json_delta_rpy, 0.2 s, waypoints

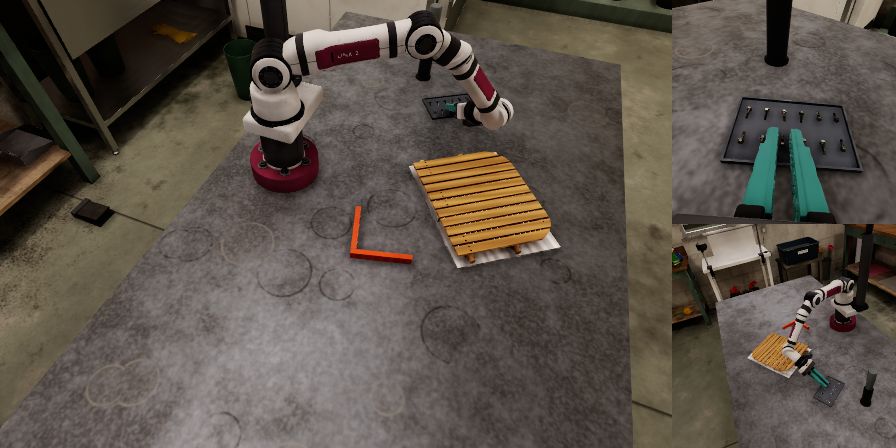R 344 386 25, -46 72 -53, 84 54 0, 12. Camera 403 -648 745, -23 56 -79, 93 38 0

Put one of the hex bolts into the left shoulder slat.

{"arm": {"position": {"x": 0.0, "y": 0.0, "z": -6.0}}}
